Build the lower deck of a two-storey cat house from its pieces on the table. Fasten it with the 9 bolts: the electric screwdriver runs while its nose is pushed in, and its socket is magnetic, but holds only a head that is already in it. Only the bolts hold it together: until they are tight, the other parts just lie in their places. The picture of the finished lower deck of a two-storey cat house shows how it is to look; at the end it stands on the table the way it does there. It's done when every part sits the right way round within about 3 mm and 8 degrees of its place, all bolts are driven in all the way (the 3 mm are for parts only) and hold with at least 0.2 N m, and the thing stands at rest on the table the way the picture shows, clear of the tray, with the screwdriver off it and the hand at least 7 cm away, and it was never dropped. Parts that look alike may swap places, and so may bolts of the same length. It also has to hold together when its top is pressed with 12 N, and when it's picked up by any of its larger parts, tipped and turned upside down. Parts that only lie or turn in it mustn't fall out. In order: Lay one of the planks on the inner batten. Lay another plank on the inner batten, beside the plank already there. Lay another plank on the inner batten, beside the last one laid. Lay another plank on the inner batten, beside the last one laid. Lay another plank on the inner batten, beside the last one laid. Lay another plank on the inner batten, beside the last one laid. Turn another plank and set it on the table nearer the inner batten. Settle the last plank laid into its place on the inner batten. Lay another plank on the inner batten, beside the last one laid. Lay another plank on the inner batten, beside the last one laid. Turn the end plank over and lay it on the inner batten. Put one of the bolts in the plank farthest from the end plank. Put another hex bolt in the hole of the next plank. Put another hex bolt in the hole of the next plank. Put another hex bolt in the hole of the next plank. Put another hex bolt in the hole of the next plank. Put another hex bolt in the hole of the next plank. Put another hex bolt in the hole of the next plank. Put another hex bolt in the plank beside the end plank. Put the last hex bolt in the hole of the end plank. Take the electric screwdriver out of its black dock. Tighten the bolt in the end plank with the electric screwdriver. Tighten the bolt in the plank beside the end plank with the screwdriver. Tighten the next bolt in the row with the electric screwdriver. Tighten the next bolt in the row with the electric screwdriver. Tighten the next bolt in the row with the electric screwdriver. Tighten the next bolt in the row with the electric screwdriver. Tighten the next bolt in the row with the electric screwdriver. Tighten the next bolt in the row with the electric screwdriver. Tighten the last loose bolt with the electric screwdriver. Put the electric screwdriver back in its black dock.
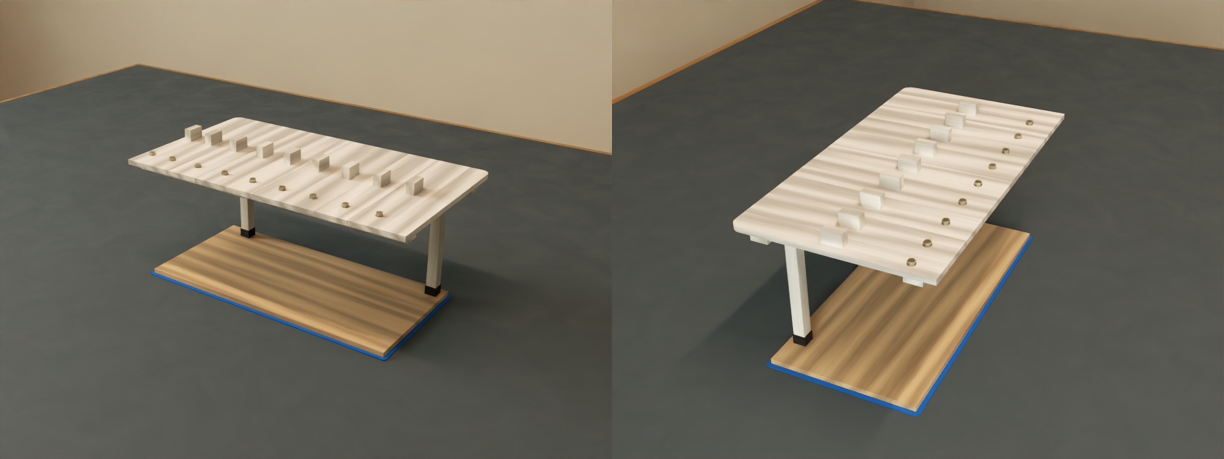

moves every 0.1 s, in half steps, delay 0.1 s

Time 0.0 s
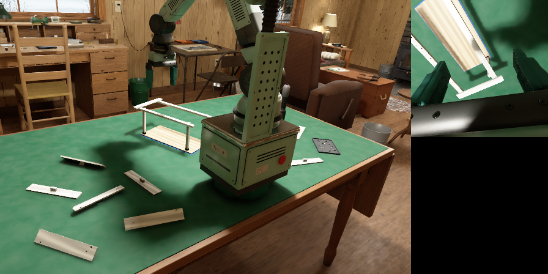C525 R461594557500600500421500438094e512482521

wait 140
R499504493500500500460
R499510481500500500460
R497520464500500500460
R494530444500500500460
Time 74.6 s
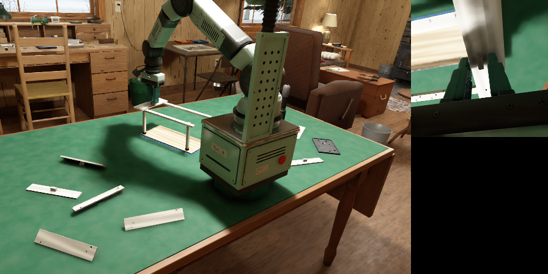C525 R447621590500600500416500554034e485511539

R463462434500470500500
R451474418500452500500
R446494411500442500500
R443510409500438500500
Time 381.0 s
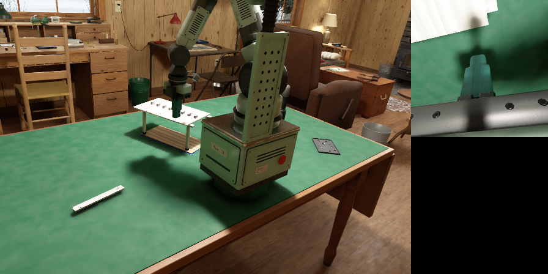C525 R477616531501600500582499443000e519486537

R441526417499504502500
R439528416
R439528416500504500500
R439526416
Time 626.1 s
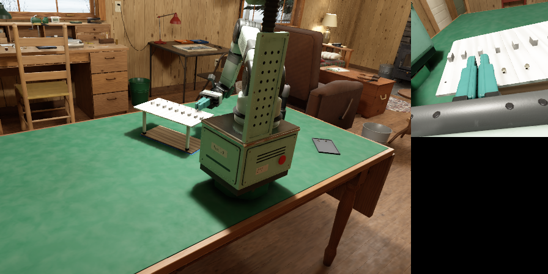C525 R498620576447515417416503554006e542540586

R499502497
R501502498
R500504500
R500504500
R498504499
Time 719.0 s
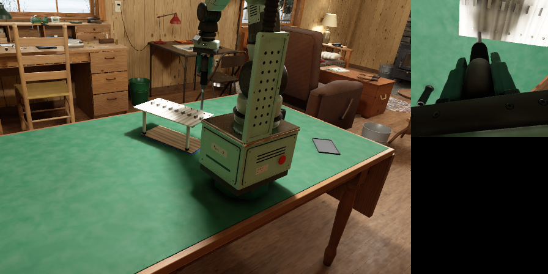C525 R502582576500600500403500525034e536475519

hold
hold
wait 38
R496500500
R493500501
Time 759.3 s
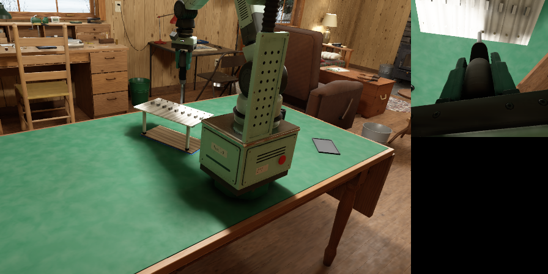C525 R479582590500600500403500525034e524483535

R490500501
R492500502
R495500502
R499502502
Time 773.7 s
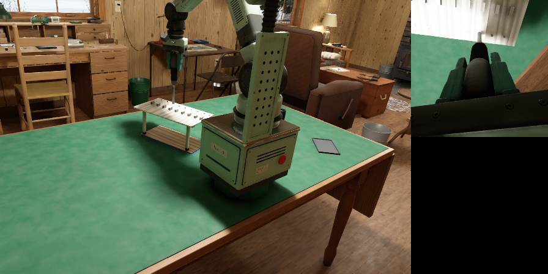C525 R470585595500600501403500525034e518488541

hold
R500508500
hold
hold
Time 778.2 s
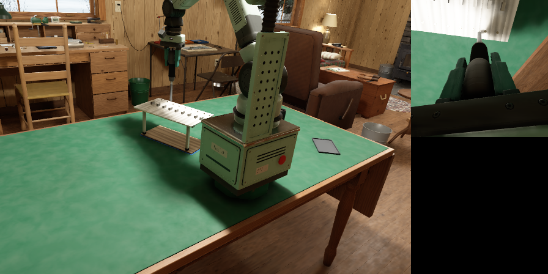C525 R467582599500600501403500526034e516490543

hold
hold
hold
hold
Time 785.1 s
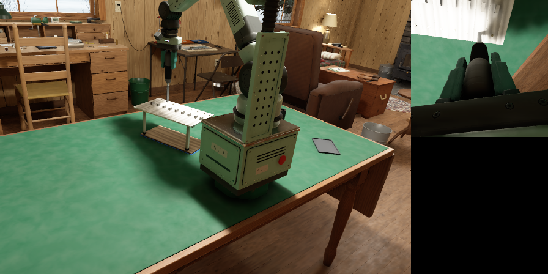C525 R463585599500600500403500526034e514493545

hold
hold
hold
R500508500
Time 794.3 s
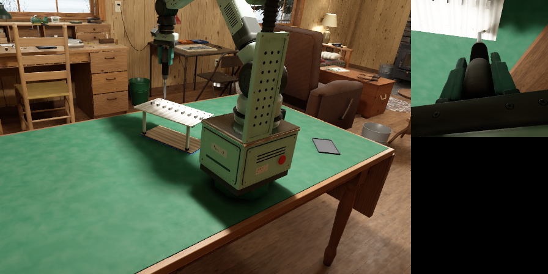C525 R459582603500600500403500526034e511495547

R488500500
R487500502
R490500501
R495502502
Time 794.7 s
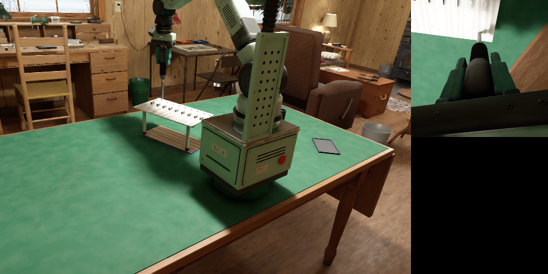C525 R456582604500600501403500526034e510497547

R497502501
R499502502
R500502500
R500502500
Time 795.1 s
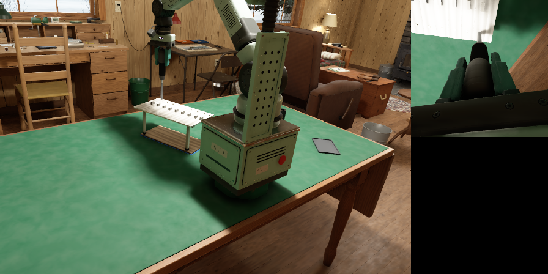C525 R456583604500600501403500526034e509497548

R500504500
R500508500
R503510499
R503512499
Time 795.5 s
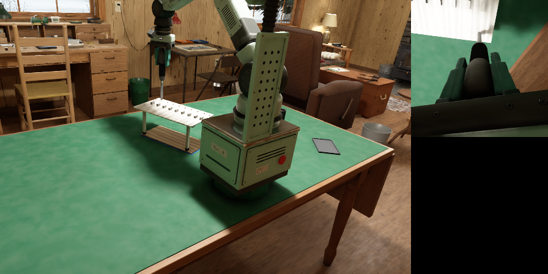C525 R456584604500600501403500526034e509498548

hold
R500510500
R500508500
hold
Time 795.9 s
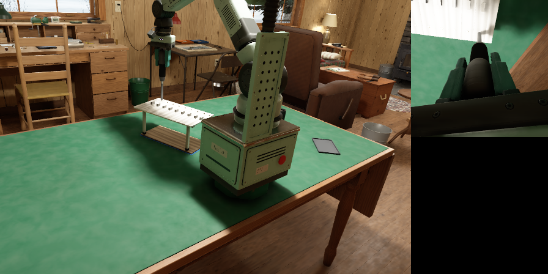C525 R456584604500600500403500526034e509498548

hold
hold
hold
R500508500
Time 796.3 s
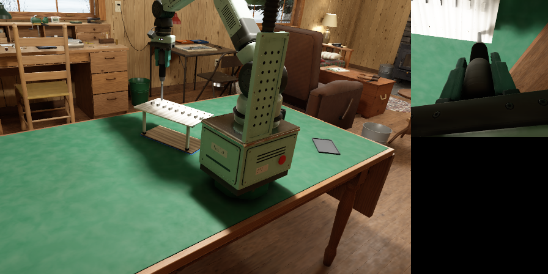C525 R456585604500600500403500526034e509498548

hold
hold
R502508501
hold
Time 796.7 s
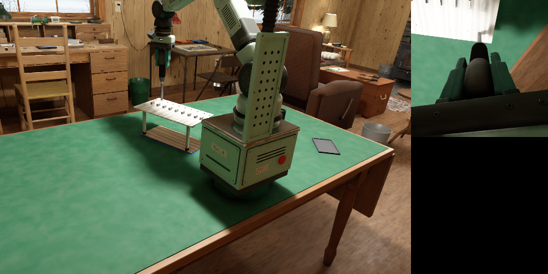C525 R456585604500600500403500525034e509498548

hold
R500508500
hold
hold
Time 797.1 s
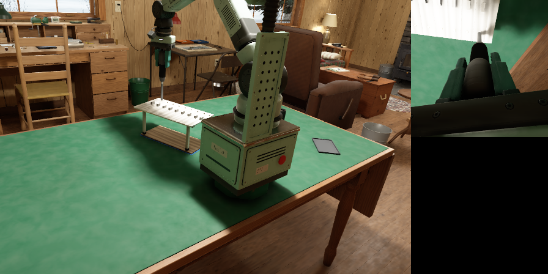C525 R456585604500600500403500526034e509498548

hold
R500508500
hold
hold
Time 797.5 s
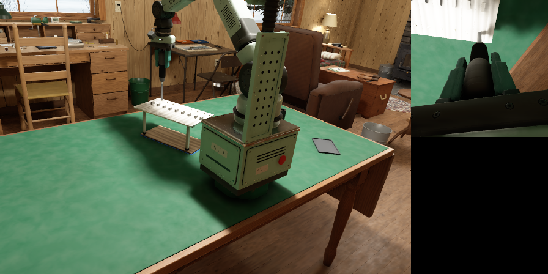C525 R456585604500600500403500526034e509498548

hold
R500508500
hold
hold
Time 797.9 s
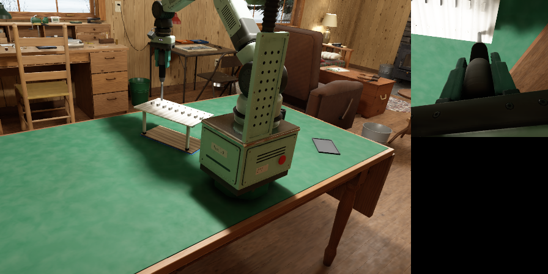C525 R456585604500600500403500526034e508498548

hold
R501508498
hold
hold
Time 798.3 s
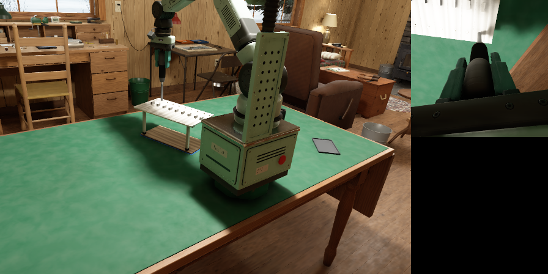C525 R456585604500600501403500526034e508498548

R500508500
hold
hold
R500508500
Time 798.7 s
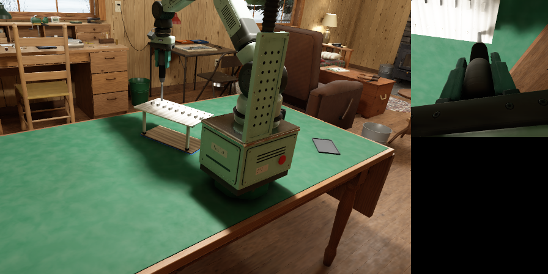C525 R456586604500600501403500526034e508498548

hold
hold
hold
hold
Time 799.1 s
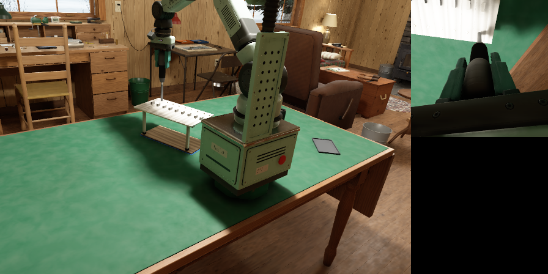C525 R456586604500600500403500525034e508498548

hold
hold
hold
hold
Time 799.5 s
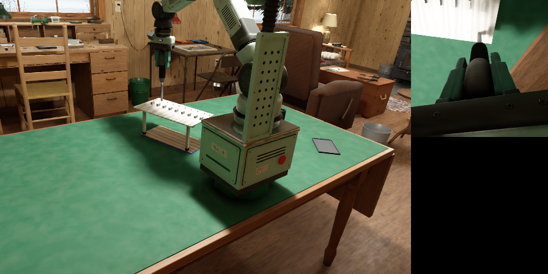C525 R456586604500600500403500525034e508498548

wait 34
R502498501
R503484499
R514468503
R533448507
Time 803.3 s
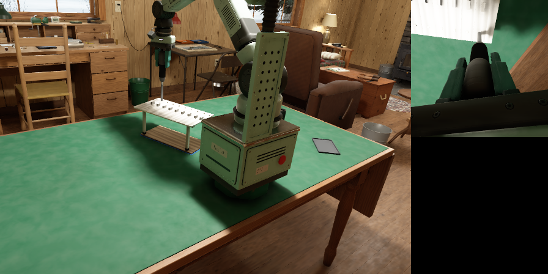C525 R456585604500600500403500526034e509498548

R557446513e543472492
R580456517
R596472516
R603484516
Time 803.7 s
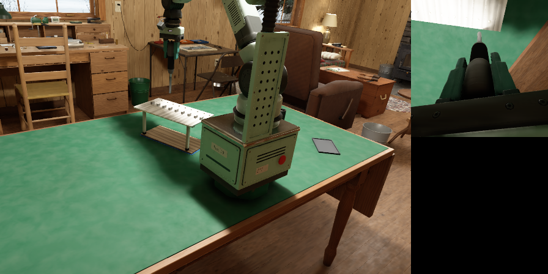C525 R467575606500600501403500525034e517492546

R604492514
R605496512
R602500513
R600502514
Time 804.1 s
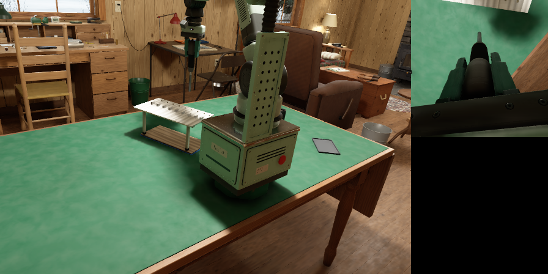C525 R490573609500600501403500526034e528486543

R601504512
R604502509
R603502508
R607500513
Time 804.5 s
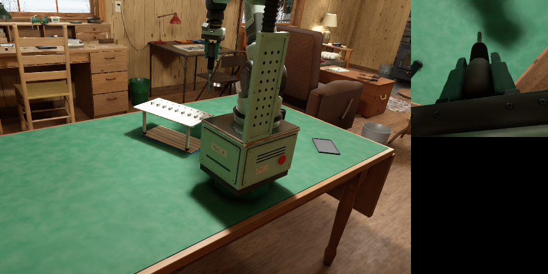C525 R509574612500600500403500526034e536484541

R603500516
R603502516
R602502513
R606500515
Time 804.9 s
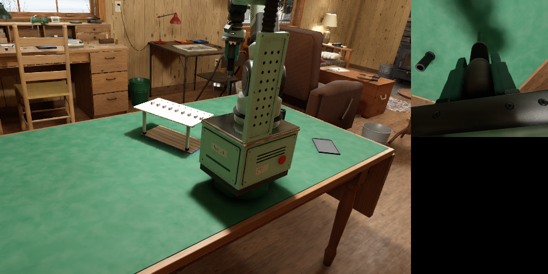C525 R535574615500600500403500525034e544483541

R608496516
R604494514
R604498514
R602504513e543514517
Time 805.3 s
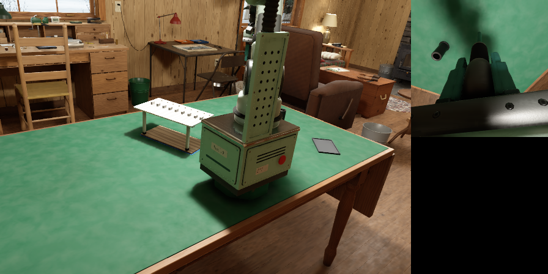C525 R555574618500600500403500525034e551484543

R602506513
R602506513
R604514514
R598524513
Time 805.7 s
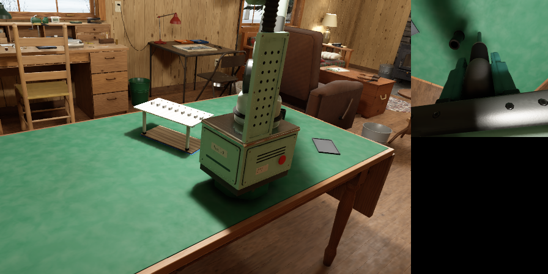C525 R577575621500600500403500525034e561488548

R592536512
R572540510
R552540506
R529536505
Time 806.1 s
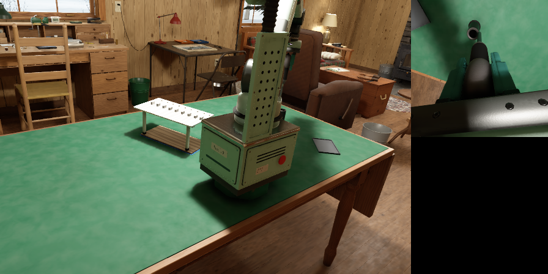C525 R599583624500600500403500525034e570495554

R512528502
R504518500
R500508500
hold
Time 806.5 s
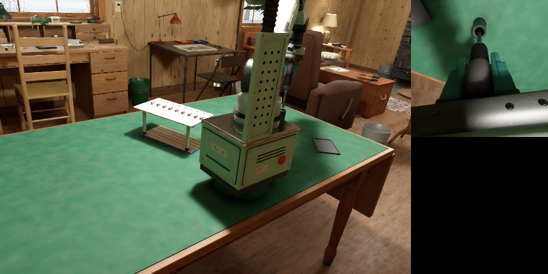C525 R603589624500600500403500525034e572498556

hold
hold
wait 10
R500506500
R500516500
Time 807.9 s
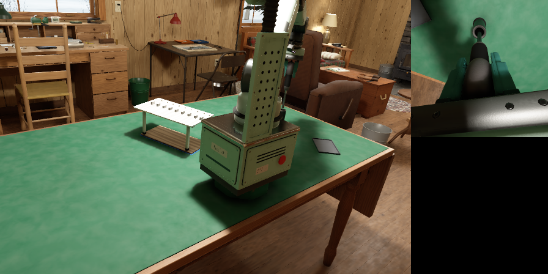C525 R603590624500600500403500526034e572498556

R498528499
R498536499
R498546499
R498552499
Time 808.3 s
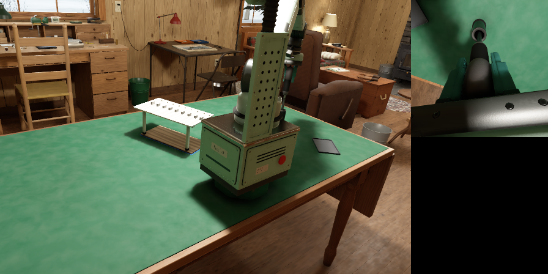C525 R603597624500600500403500526034e573500558

R501556498
R501556498
R501552498
R500546500
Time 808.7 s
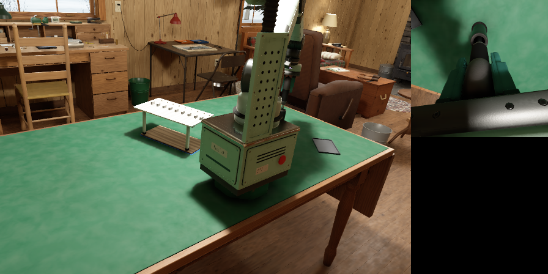C525 R603609624500600500403500525034e575505562

R502536501
R502522501
R500512500
R500506500
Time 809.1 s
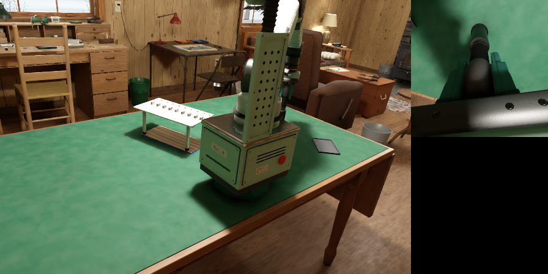C525 R603617624500600500403500525034e576509565

R500502500
hold
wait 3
R500500500500500500522
hold
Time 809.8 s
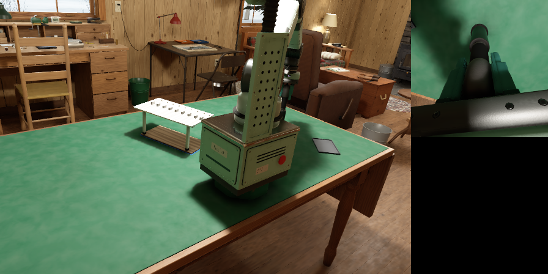C525 R603617624500600500403500525034e576509565

hold
hold
hold
R500492500
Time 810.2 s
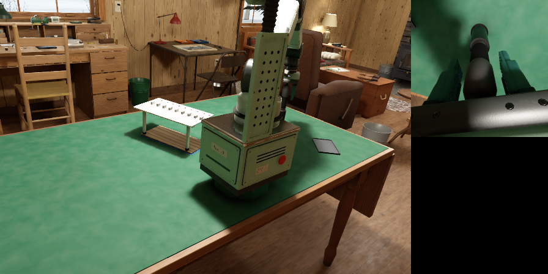C525 R603617624500600500403500525056e576509565

R500478500
R500458500
R499440497
R499430497
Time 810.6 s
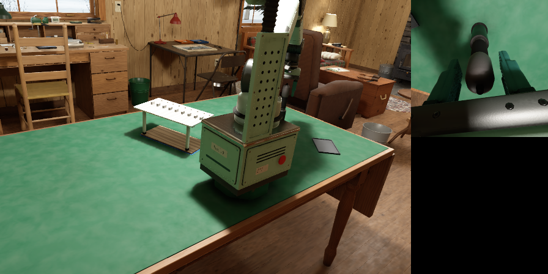C525 R603611624500600500403500525056e575507564

R500426500
R500432500
R501448498
R500466500
